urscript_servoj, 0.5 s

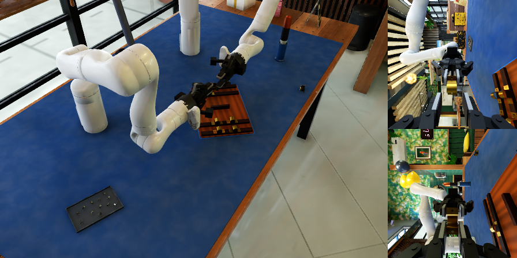R joints -17 67 -10 125 -83 79 100, 401 -72 910, 8 100 0, 0 0 -100, 17. L joints -19 72 -26 124 -90 65 102, 410 14 909, 8 -100 1, 0 -1 -100, 32. Camera 875 -877 1617, -40 60 -70, 83 55 0
servoj([-0.3016, 1.1671, -0.1807, 2.1884, -1.4525, 1.3815, 1.7504]) # right
rq_move(203) # right
servoj([-0.3343, 1.2487, -0.4551, 2.1653, -1.5696, 1.1357, 1.7865]) # left
rq_move(159) # left

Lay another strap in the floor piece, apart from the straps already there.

rq_move(217) # right
servoj([-0.2989, 1.2531, -0.4767, 2.1637, -1.6196, 1.1248, 1.8062]) # left
rq_move(161) # left
